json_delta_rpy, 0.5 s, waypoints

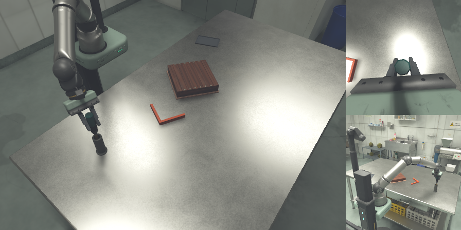R 632 -429 186, 48 -9 -87, -18 -98 0, 29. Base. Camera 1251 -703 933, -42 51 -75, 76 64 0

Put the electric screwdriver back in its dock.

{"arm": {"position": {"x": 0.2, "y": 1.2, "z": -38.4}, "rotation": {"roll": -0.1, "pitch": 0.1, "yaw": 0.0}, "grip": 0.00}}
